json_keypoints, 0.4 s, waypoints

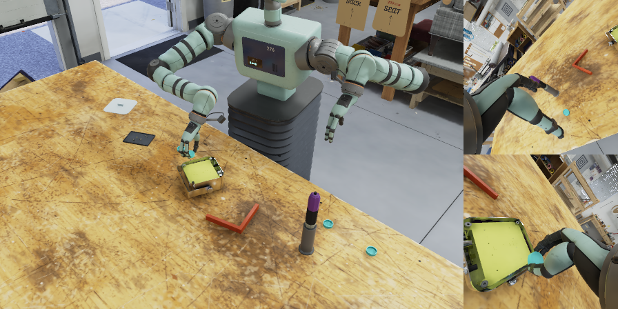R 513 -50 107, 0 -2 -100, 99 -10 0, 25, tips 13 20 104, 20 56 105, 5 59 105. L 379 415 307, 0 0 -100, -100 0 0, 81, tips 13 10 103, 18 -89 104, 3 -89 105. Base. Camera 1424 748 1026, -65 -45 -61, -56 83 0
{"right": {"points": [512.9, -46.9, 226.8, 490.6, -47.6, 106.8, 535.4, -52.1, 106.9], "thumb": [12.8, 19.7, 104.2], "index": [19.8, 55.9, 105.4], "middle": [5.3, 58.6, 105.2]}, "left": {"points": [379.0, 414.9, 426.8, 328.2, 414.6, 307.0, 428.8, 414.9, 306.6], "thumb": [12.7, 10.3, 103.3], "index": [17.8, -89.0, 104.3], "middle": [3.5, -89.5, 105.3]}, "base": [0.0, 0.0, 0.000]}

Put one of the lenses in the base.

{"right": {"points": [531.8, -25.0, 210.4, 518.0, -24.1, 90.2, 547.4, -31.8, 90.6], "thumb": [13.9, 31.4, 102.4], "index": [19.1, 51.4, 104.0], "middle": [5.2, 53.4, 103.8]}, "left": {"points": [378.9, 415.1, 426.8, 328.1, 414.6, 307.0, 428.7, 414.8, 306.6]}, "base": [0.0, 0.2, 0.000]}
